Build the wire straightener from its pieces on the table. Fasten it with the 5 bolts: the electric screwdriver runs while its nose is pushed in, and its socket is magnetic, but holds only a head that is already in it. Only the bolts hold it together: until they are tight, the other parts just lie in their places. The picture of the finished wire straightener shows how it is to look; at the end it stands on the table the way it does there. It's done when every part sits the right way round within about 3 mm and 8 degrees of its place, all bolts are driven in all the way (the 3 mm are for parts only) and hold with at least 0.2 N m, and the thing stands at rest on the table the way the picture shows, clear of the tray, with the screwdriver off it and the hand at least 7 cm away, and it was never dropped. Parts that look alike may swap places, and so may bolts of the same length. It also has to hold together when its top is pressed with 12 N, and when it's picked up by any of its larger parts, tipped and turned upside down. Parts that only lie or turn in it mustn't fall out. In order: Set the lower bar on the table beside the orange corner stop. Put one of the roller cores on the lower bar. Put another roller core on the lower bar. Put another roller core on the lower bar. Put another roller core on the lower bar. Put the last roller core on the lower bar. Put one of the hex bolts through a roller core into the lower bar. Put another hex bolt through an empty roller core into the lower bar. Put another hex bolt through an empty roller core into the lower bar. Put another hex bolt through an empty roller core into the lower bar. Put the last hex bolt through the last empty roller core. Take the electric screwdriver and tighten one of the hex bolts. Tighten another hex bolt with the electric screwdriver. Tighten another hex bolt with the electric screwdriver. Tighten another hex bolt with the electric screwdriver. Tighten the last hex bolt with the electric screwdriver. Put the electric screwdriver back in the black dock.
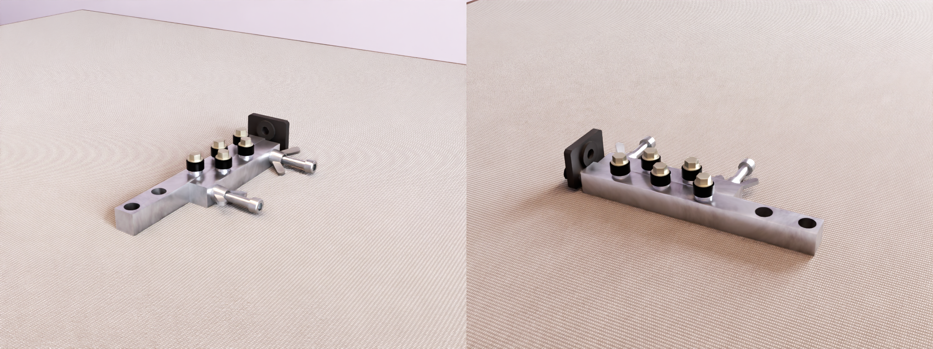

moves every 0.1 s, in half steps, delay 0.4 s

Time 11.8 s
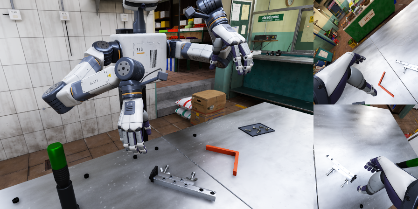C520 R494580378521595521473527407061t515509625i521585625m504585626r488586622l472588609e415553416 L556526402500600500448500586096t515512623i521394624m504394625r487393622l472396602e579524482

R540556498483504514500
R526538497
R512520498
hold
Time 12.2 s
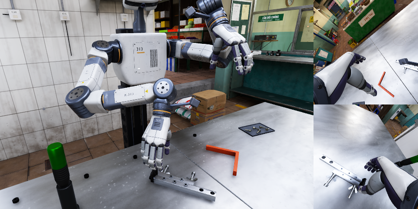C520 R506597378502600503461504408061t515509625i521585625m504585626r488586622l472588609e434558417 L556526402500600500448500586096t515512623i521394624m504394625r487393622l472396602e579523482

hold
R500500500
hold
hold
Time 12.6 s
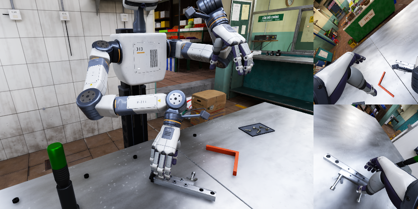C520 R510602377500600500460500408061t515509625i521585625m504585626r488586622l472588609e438559418 L556526402500600500448500586096t515512623i521394624m504394625r487393622l472396602e579524482

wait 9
R505504497i500499500r500499500l501498500
R518512490498500501500t500506499i500496500m500498499
R526524486t500513499i500492500m500496499l500499500
R524538489t500500499i500499500m500499500r500499500
R513546495t500495500i500502500
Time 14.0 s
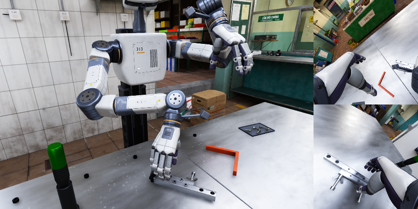C520 R510602377500600500460500408061t515509625i521585625m504585626r488585622l472587609e439559418 L556526402500600500448500586096t515512623i521394624m504394625r487393622l472396602e579524482

R502542499i500504500
R499532498
R499518498
hold
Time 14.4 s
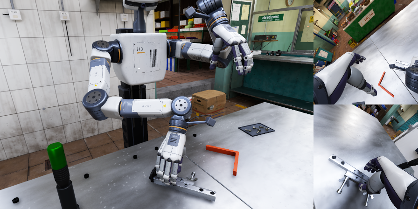C520 R514610375499600500460499408055t515513624i521582625m504583625r488584622l472586609e444561420 L556526402500600500448500586096t515512623i521394624m504394625r487393622l472396602e579524482

hold
Rt500506500i500495500m500495500r500495500l500494500
hold
Ri500495500m500495500r500495500l500495500
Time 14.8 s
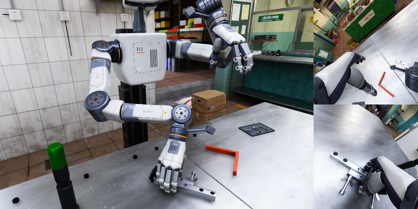C520 R514614374500600499460499408059t515510624i521583625m504584625r488584622l472586609e444563421 L556526402500600500448500586096t515512623i521394624m504394625r487393622l472396602e579523482

Rt500504500i500495500m500495500r500495500l500496500
Rt500504500m500496500
Rt500505500m500499500r500497500
Rt501515497i500492499m500496499r500495500l500495500
Rt502523495i500488498m500494499r500495500
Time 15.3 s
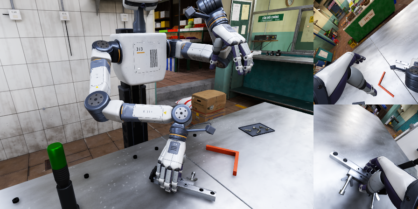C520 R514614374500600499460499408048t515516624i521578625m504578625r488579622l472580609e444563421 L556526402500600500448500586096t515512623i521394624m504394625r487393622l472396602e579524482

Rt501520495i500491498
Rt502529491i499485496m500494498r500495499
Rt503532489i499484496m500493498r500494498
R499500498500502500500t503534488i499480495m500490497l500496500
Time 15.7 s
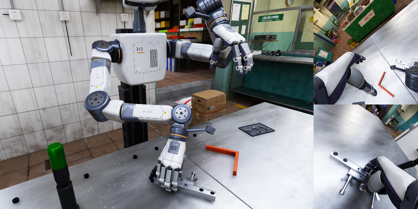C520 R514614375500600500461499408037t515521624i521572625m504574625r488573622l472575609e444563421 L556526402500600500448500586096t515512623i521394624m504394625r487393622l472396602e579524483

Rt503534488i500480495
hold
hold
hold
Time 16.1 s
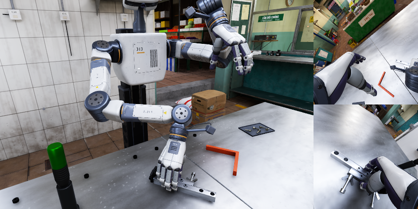C520 R514614374500600499460499408034t515523624i520572625m504572625r487572621l472572609e444563421 L556526402500600500448500586096t515512623i521394624m504394625r487393622l472396602e579524482

Rt503535487r501496499
R500498500
R499486503500496500500e493490492
R501470506500492500500
R507462512499480498500
R512464518499468498500
R513472523500460500500m501490497
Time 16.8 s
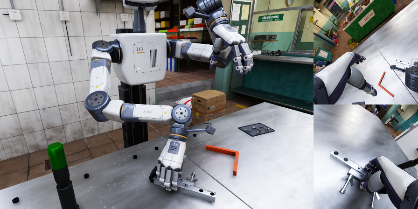C520 R514613374499600500461499408034t516523624i521572625m504572625r488572621l472569609e443562421 L556526402500600500448500586096t515512623i521394624m504394625r487393622l472396602e579524482

R513478527500458500500
R514484529500458500500
R515488531500458500500e473490492
R518490533500458500500
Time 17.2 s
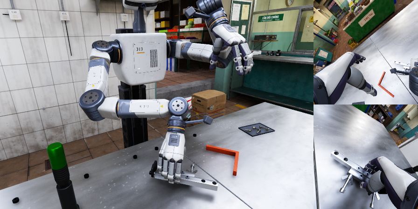C520 R516607378500600499481499402034t516523624i521572625m504572625r488572621l472569609e438560419 L556526402500600500448500586096t515512623i521394624m504394625r487393622l472396602e579524482

R517490532500458500500
R517492532502458499500
R515494531502460499500r500496499
R515496531500460500500e482490496
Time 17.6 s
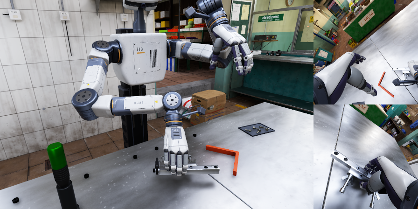C520 R519605384500600499512499401034t516523624i521572625m504572625r488572621l472569609e433559417 L556526402500600500448500586096t515512623i521394624m504394625r487393622l472396602e579524482

R516498532500458500500
R518498533500458500500
R518498533502460499500
R519498531502460499500
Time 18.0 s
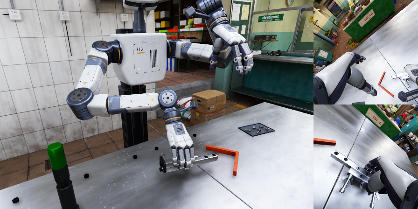C520 R523604391500600500541500409034t516523624i521572625m504572625r488572621l472569609e429558417 L556526402500600500448500586096t515512623i521394624m504394625r487393622l472396602e579524482

R519502531500458500500
R517502532499458498500e494488494
R517502532499458498500
R515504531500460500500
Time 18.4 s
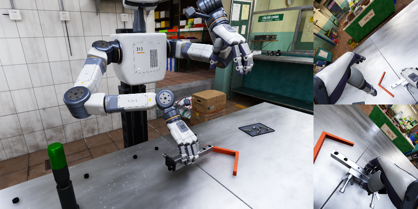C520 R527605397500600500567500425034t516523624i521572625m504572625r488572621l472569609e426556416 L556526402500600500448500586096t515512623i521394624m504394625r487393622l472396602e579524482

R513508532502460499500
R514512529502460499500
R514516525500462500500
R510520518500474500500t502534488
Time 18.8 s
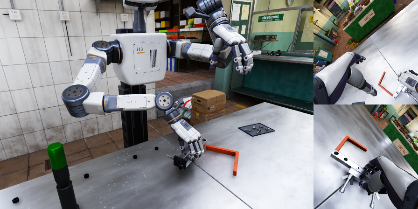C520 R531606404500600499586500450034t516523624i521572625m504572625r488572621l472569609e426555416 L556526402500600500448500586096t515512623i521394624m504394625r487393622l472396602e579524482

R506524511500486500500
R501518506
R502504504
hold
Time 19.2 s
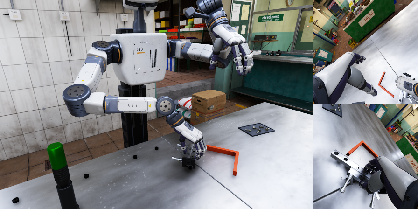C520 R533610409500600500596500474034t516523624i521572625m504572625r488572621l472569609e427554415 L556526402500600500448500586096t515512623i521394624m504394625r487393622l472396602e579524482

R500496500
hold
hold
R497500499
R496502497
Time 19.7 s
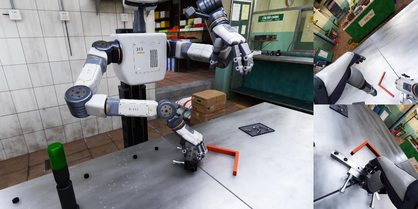C520 R534613410500600500597500476034t516523624i521572625m504572625r488572621l472569609e428556416 L556526402500600500448500586096t515512623i521394624m504394625r487393622l472396602e579524482

R497502499
R500502500
R501502502
R500500500t501525493i499485496m500493498r500497500
Rt500507499i500496500m500498500r500499500
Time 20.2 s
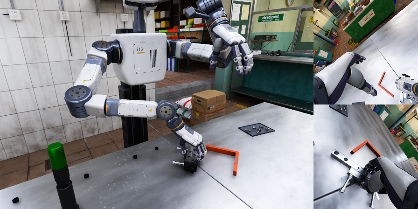C520 R533614409500600500597500476034t516523624i521572625m504572625r488572621l472569609e427556416 L556526402500600500448500586096t515512623i521394624m504394625r487393622l472396602e579524482

Rt500499500i500501500m500501500r500501500l500501500
Rt500497500i500504500m500504500r500504500l500504500
R498500501t500495500i500505500m500506500r500506500l500507500
Rt500487500i500513500m500512500r500511500l500515500
Rt500490500i500508500m500507500r500508500
R500494500t499494500
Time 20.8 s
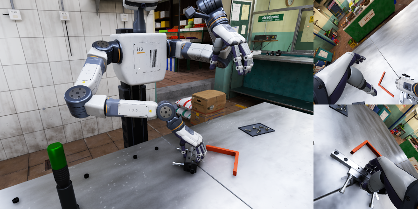C520 R533614409500600500597500476039t516520624i521574625m504574625r488574622l472571609e428556416 L556526402500600500448500586096t515512623i521394624m504394625r487393622l472396602e579524482

R502480499t499500500
R501466497
R501460497
R500460500
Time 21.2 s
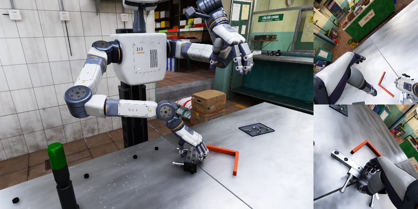C520 R533613410500600500597500476059t515509624i521584626m504583625r488584622l472585609e427556416 L556526402500600500448500586096t515512623i521394624m504394625r487393622l472396602e579524482

R499468503
R498478501
R500490500
hold
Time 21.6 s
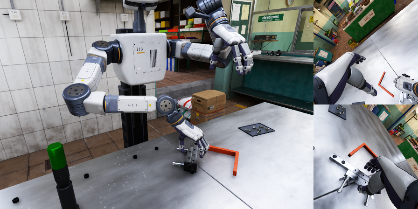C520 R533606409500600500597500476058t515510624i521584625m504583625r488584622l472585609e427553415 L556526402500600500448500586096t515512623i521394624m504394625r487393622l472396602e579524482

hold
hold
hold
hold
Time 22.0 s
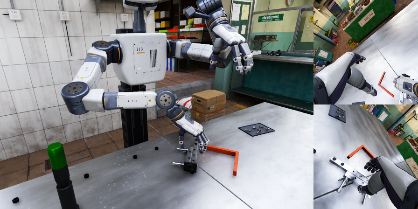C520 R533603409500600500597500476058t515510624i521584625m504583625r488584622l472585609e427552414 L556526402500600500448500586096t515512623i521394624m504394625r487393622l472396602e579524482

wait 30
Lm500503500
Li498500500m500520498r500513502l500503502
Li496500500m500547483r501546492l502524507
Li495500500m502555459r502561468l506556494
Lm502537455r502548450l507560465
Li498500500m502514469r502520459l504536454
Ll501507468
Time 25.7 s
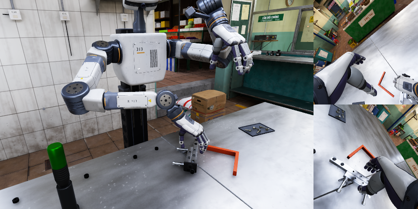C520 R533603409500600500597500476058t515510624i521584625m504583625r488584622l472585609e427552414 L556526402500600500448500586090t515512623i519395624m504419621r488413623l472404606e579524482

Lm500501496l500499487
Lr500499495l501499495
hold
Rt500497500i499503500m500495499r500499500 Lr500500498
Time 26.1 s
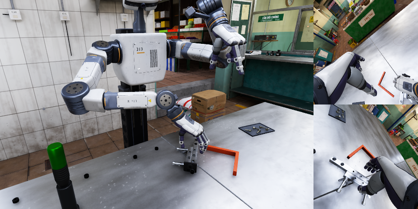C520 R533603409500600500597500476058t515510624i521584625m504583625r488584622l472585609e427552414 L556526402500600500448500586072t515512623i515395624m506456576r490461572l478462565e579524482

Rt500491501i498510501m500479489r500484495l501494501 Lr500500499
Rt500483500i496517500m501467472r501462477l504472495 Lr500500499
Rt500482498i495516498m502469458r502461458l507454472
Rt500487497i496510497m502484465r503476456l505464455
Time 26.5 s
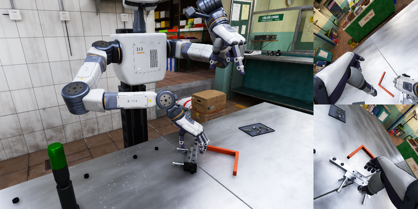C520 R533603409500600500597500476058t515510624i521584626m504582625r488584622l472585609e427552414 L556526402500600500448500586072t515512623i515394624m506457574r490460567l479461560e579524482

Rt500493498m501494480l502486461
Ri500504499m500499492l500500479
Rr500500494
Rr500501496l501500497
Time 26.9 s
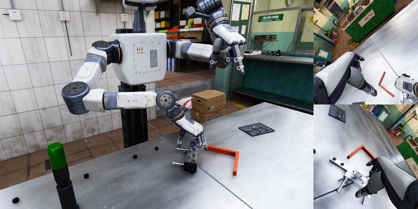C520 R533603409500600500597500476068t515491623i515602625m506545583r490540580l479539582e427552414 L556526402500600500448500586072t515512623i515394624m506457574r490460566l479461560e579524482

Rr500501497
hold
hold
hold
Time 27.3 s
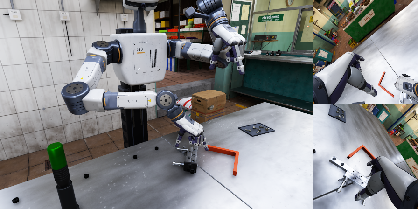C520 R533603409500600500597500476072t515487623i515604624m506544575r490540567l478539561e427552414 L556526402500600500448500586072t515512623i515394624m506457574r490460566l479461560e579524482

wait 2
R492500502500498500500t500511502i499495501
R473500506500492500500
R448504510500484500500t501514501i500488501
R420514512500474500500t500512494i500493499
R409524514500468500500t500511490i500495498
R416532514502466499500t500512484i500493489
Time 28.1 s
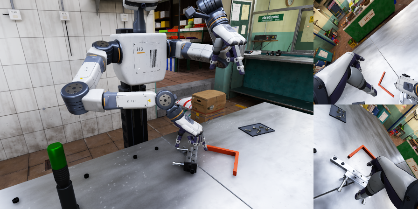C520 R531603410500600500598500478060t515495624i515597626m506544575r490540566l479539560e425551414 L556526402500600500448500586072t515512623i515394624m506457574r490460566l479461560e579524482

R437534514503472501500t501511487i501489482 Lt500491502i500508502
R454530512501482502500t501513492i501490484 Lt500488501i500511501
R473520508500490500500i501491492 Lt500487501i500513501
R487510505t501505499i502489498 Lt500491497i500511493
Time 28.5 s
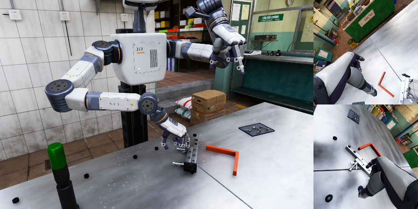C520 R514607413500600499600500499039t515511614i515587623m506544575r490540566l479539560e409549416 L556526402500600500448500586072t515512623i515394624m506457574r490460566l479461560e579524482

Rt501501500i501495500 Lt500491492i500512487
Rt500499500i500495500 Lt500488484i500512484
Ri500498500 Lt501490485i501510489
Rt500502500 Lt501489490i501510495
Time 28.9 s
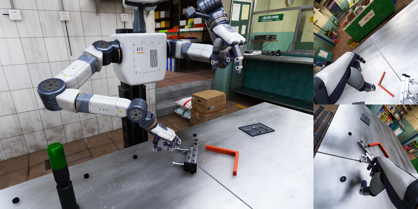C520 R507612415500600500600500509019t517524606i517572608m506544575r490540566l479539560e403549418 L556526402500600500448500586048t515497624i515411624m506457574r490460566l479461560e579524482

Rt500502499i500498499m500500499l500500499 Lt501489496i501509499
Rt501506498i501493498m500500497r500500497l500500498 Li501505500
Rt501509497i502490496m500500497l501500497 Lt500498500i500503500
Rt500499501i500502501m500499500r500500499l501500500
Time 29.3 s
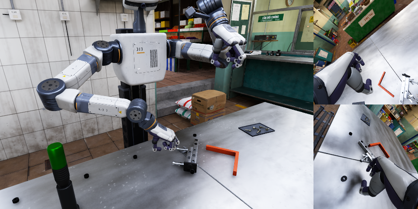C520 R507612415500600500600500509017t517524606i517568608m506544575r490540566l479539560e403549418 L556526402500600500448500586027t516483608i516426608m506457574r490460566l479461560e579524482

Rt500497502m500500502r500500502l500500502 Lt500501500i500501500
Rl500500502 Li500501499
Lt500496499i501505498m500500499r500500498l500500499
Lt500492498i501509497m500500497r500500497l500500497
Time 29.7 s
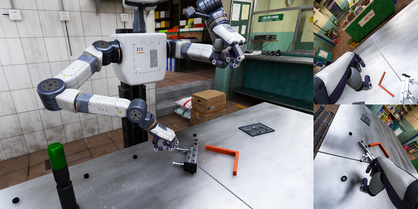C520 R507612415500600500600500509007t517530605i519561605m506544572r490540564l479539558e403549418 L556526402500600500448500586017t517477607i517432608m506457574r490460566l479461560e579524482

Lt501491497i502509497r500500497
Lt500501501i499496502m500499501r500500501l500500501
Lm500500502
Lm500500502
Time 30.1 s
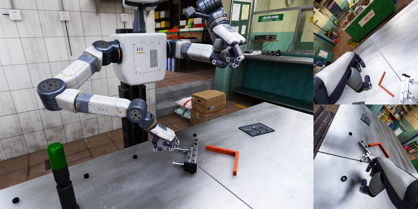C520 R507612415500600500600500509014t517526607i518568608m506544574r490540566l479539560e403549418 L556526402500600500448500586012t517473606i518436606m506457573r490460565l479461559e579524482

Lm500500501
R492500511
R480500527e481492503
R473502538
